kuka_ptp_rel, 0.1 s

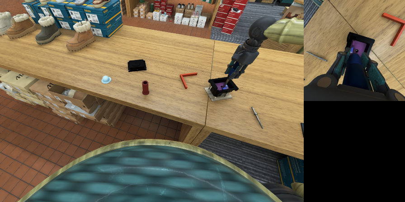R joints 134 62 41 111 -75 -75 -65, 673 -407 187, 1 -1 -100, 97 24 1, 32. Torso joints 574. Base. Camera 122 4 653, 59 3 -81, 6 -100 0

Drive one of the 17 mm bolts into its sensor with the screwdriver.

PTP_REL {A1 -0.06, A2 -0.02, A3 -0.03, A4 -0.02, A5 -0.02, A6 0.07, A7 -0.01}
GRIP(0.0)
